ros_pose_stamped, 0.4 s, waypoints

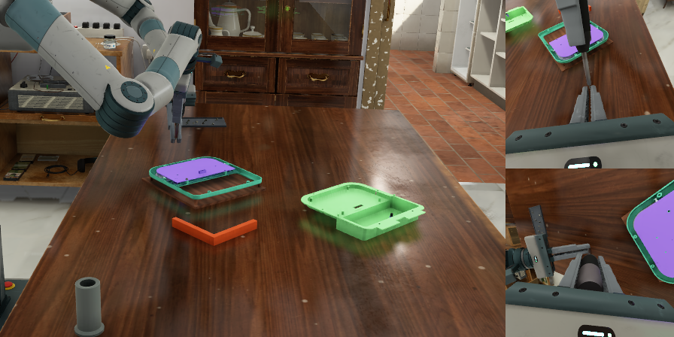R 465 26 137, -8 49 -87, -13 -87 -48, 35. L 455 91 47, 11 -72 -68, -99 -15 0, 6. Base. Camera 567 -1876 654, 5 94 -33, 100 -4 4
right_pose: {position: {x: 0.4652, y: 0.0260, z: 0.1371}, orientation: {x: -0.964, y: 0.052, z: 0.055, w: 0.254}}
right_gripper: {position: 0.0354}
left_pose: {position: {x: 0.4554, y: 0.0911, z: 0.0470}, orientation: {x: 0.697, y: -0.596, z: 0.302, w: 0.262}}
left_gripper: {position: 0.0058}
base: {forward: 0.0000, left: 0.0000, turn_left: 0.000}

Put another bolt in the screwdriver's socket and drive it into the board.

right_pose: {position: {x: 0.4652, y: 0.0259, z: 0.1382}, orientation: {x: -0.964, y: 0.052, z: 0.057, w: 0.253}}
right_gripper: {position: 0.0255}
left_pose: {position: {x: 0.4541, y: 0.0971, z: 0.0378}, orientation: {x: 0.697, y: -0.596, z: 0.302, w: 0.261}}
left_gripper: {position: 0.0078}
base: {forward: 0.0001, left: -0.0001, turn_left: 0.000}
